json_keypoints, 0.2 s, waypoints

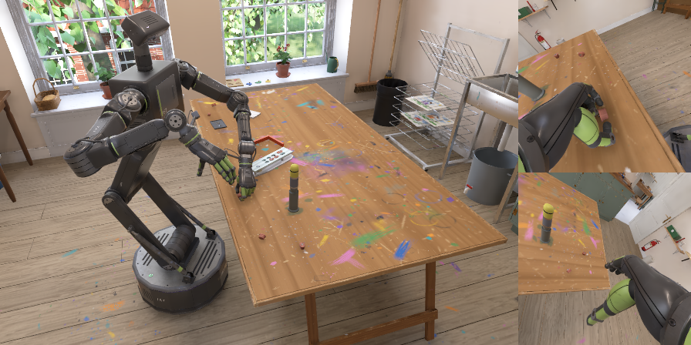R 444 -377 321, 0 0 -100, 100 0 0, 96, tips 15 -12 123, 21 106 124, 4 106 125, -13 107 122, -28 104 102. L 406 -76 0, -26 -17 -95, -55 84 0, 22, tips 16 -21 106, 17 -72 108, 6 -44 74, -10 -40 66, -22 -39 60. Base. Camera 853 -1303 980, -23 81 -55, 97 25 -3
{"right": {"points": [443.9, -377.5, 440.6, 385.8, -377.3, 320.7, 501.8, -377.4, 320.6], "thumb": [15.0, -12.0, 123.1], "index": [21.1, 105.6, 124.2], "middle": [4.0, 106.2, 125.3], "ring": [-12.5, 106.7, 121.6], "little": [-28.1, 104.4, 102.2]}, "left": {"points": [437.9, -55.1, 113.7, 394.9, -58.4, -0.2, 417.6, -93.4, -0.2], "thumb": [16.3, -21.4, 106.2], "index": [16.5, -72.4, 107.8], "middle": [6.2, -43.9, 73.9], "ring": [-9.8, -40.4, 66.0], "little": [-21.7, -39.0, 60.0]}, "base": [0.0, 0.0, 0.000]}

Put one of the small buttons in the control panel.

{"left": {"points": [437.8, -55.0, 113.8, 396.8, -61.4, -0.1, 415.6, -90.2, -0.1], "thumb": [17.3, -26.4, 106.2], "index": [17.5, -67.4, 107.8], "middle": [6.2, -43.7, 73.2], "ring": [-9.9, -40.1, 65.6], "little": [-21.5, -39.0, 60.1]}, "base": [-0.1, -0.2, -0.001]}
